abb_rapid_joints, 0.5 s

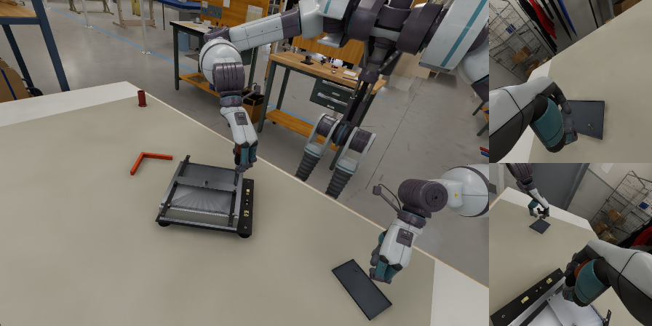R joints 56 54 -62 111 75 -57 -12, 588 -148 215, -2 0 -100, 50 87 -1, 22, tips 21 35 153, 34 76 154, 9 79 154. L joints 18 61 -45 119 13 -63 71, 517 323 61, 3 1 -100, -98 -20 -3, 2, tips 24 -42 133, 27 -74 135, 9 -54 93. Torso joints 571. Base. Camera 1074 167 652, -68 -42 -60, -61 78 15
T_ROB_R: MoveAbsJ [55.7,53.7,-61.9,110.5,74.7,-56.7,-11.5], vmax, fine, tool0;
T_ROB_R: g_MoveTo 21.7;
T_ROB_R: Set_thumb [21.2,35.4,153.3];
T_ROB_R: Set_index [34.4,76.3,153.9];
T_ROB_R: Set_middle [8.6,78.6,154.2];
T_ROB_L: MoveAbsJ [18.4,60.7,-45.2,118.7,13.0,-63.3,70.6], vmax, fine, tool0;
T_ROB_L: g_MoveTo 1.7;
T_ROB_L: Set_thumb [24.0,-42.2,133.0];
T_ROB_L: Set_index [26.7,-74.3,135.2];
T_ROB_L: Set_middle [8.9,-54.3,92.8];
Set_torso [571.0];
Set_base [0.0,0.0,0.0];

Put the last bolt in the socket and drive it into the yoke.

T_ROB_R: g_MoveTo 6.7;
T_ROB_R: Set_thumb [22.8,60.4,145.3];
T_ROB_R: Set_index [32.4,66.6,150.8];
T_ROB_R: Set_middle [8.6,65.2,148.2];
T_ROB_L: MoveAbsJ [21.5,65.7,-49.1,116.1,22.6,-45.7,53.1], vmax, fine, tool0;
T_ROB_L: g_MoveTo 1.9;
T_ROB_L: Set_thumb [24.0,-42.0,133.1];
T_ROB_L: Set_middle [8.9,-54.5,92.5];
Set_base [0.1,-0.1,0.0];
